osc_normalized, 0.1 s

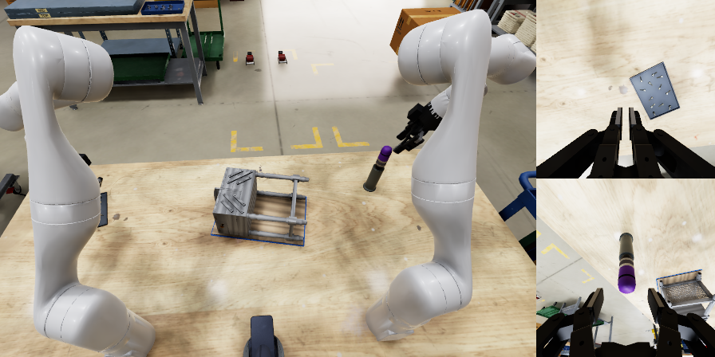R 507 -461 246, 19 32 -93, -87 50 0, 62. L 442 503 153, -1 0 -100, 17 99 -1, 9. Camera -84 -5 821, 63 -4 -77, -7 -100 0

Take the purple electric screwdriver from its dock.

[0.000, 0.000, 0.000, 0.000, 0.000, 0.000, -0.45, 0.007, 0.079, -0.080, -0.001, 0.004, 0.235, 0.78]
